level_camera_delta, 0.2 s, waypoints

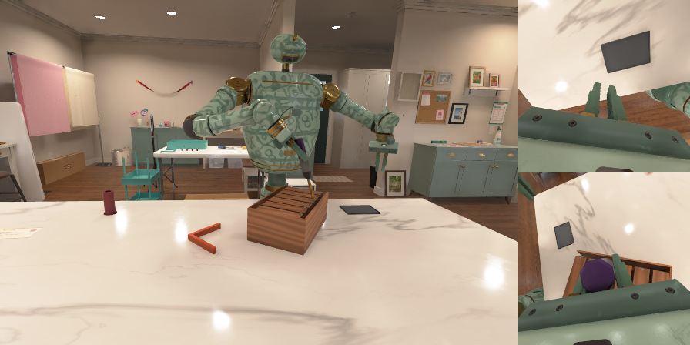R 161 147 891, 70 71 -5, -7 -1 -100, 30. L 537 229 1116, -1 100 0, -93 -1 38, 13. Base. Camera 417, 1 23 97, 100 -2 0

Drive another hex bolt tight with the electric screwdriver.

R510498500501500506470 B500500500
